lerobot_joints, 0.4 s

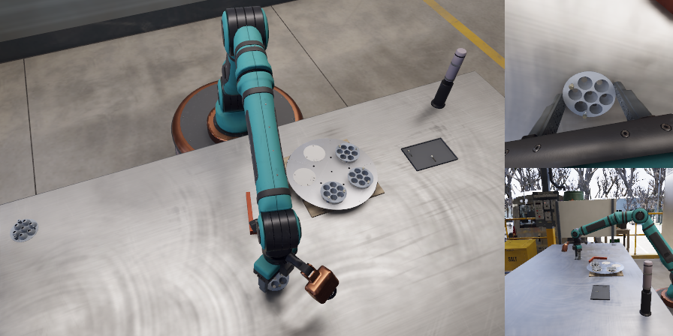R joints -9 28 81 0 71 -40, 908 135 18, 1 0 -100, -76 65 -1, 74. Base. Camera 1384 87 1046, -63 -1 -78, -2 100 0
{"j1.pos": -9.1, "j2.pos": 28.3, "j3.pos": 80.7, "j4.pos": -0.2, "j5.pos": 70.9, "j6.pos": -40.1, "grip.pos": 67, "forward.pos": 0.0, "left.pos": 0.0, "turn_left.pos": 0.0}

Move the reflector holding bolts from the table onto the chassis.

{"j1.pos": -9.1, "j2.pos": 28.0, "j3.pos": 80.1, "j4.pos": -0.2, "j5.pos": 71.7, "j6.pos": -40.1, "grip.pos": 62, "forward.pos": 0.0, "left.pos": -0.1, "turn_left.pos": 0.0}
